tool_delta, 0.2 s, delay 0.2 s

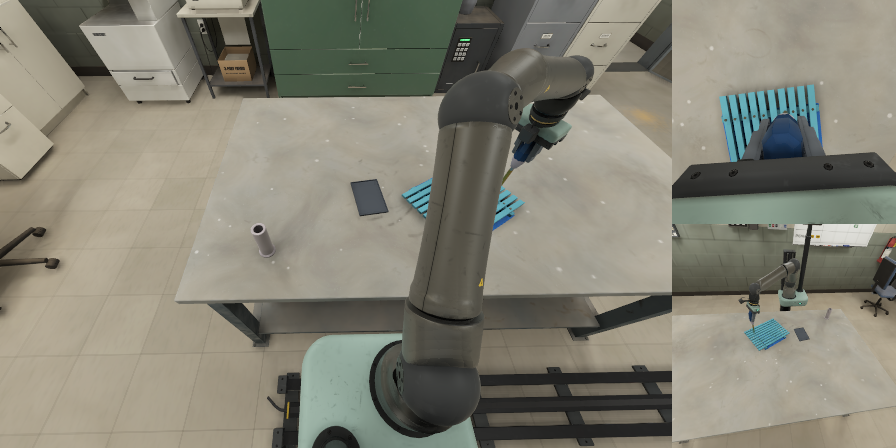R 521 480 577, 23 97 13, 50 0 -86, 33. Base. Camera 674, 0 82 57, 100 0 0

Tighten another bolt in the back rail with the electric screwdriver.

R501493499500500500490 B500500500
